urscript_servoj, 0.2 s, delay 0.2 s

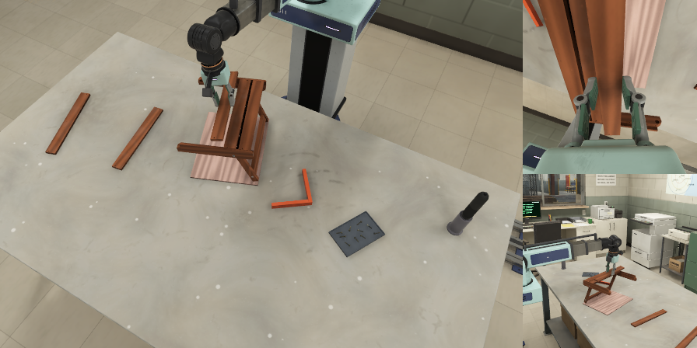R joints 4 95 73 79 8 -98 -26, 648 -11 236, -4 16 -99, 38 -91 -16, 36. Torso joints 675. Base. Camera 1374 528 1177, -48 -27 -83, -49 87 0
servoj([0.0741, 1.6620, 0.073, 0.079, 0.1431, -1.7107, -0.4495])
rq_move(160)
set_torso([0.675])
set_base([0.000, 0.000, 0.0000])

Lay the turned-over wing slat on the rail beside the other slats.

servoj([0.0853, 1.6410, 0.074, 0.080, 0.1467, -1.6863, -0.4468])
rq_move(188)
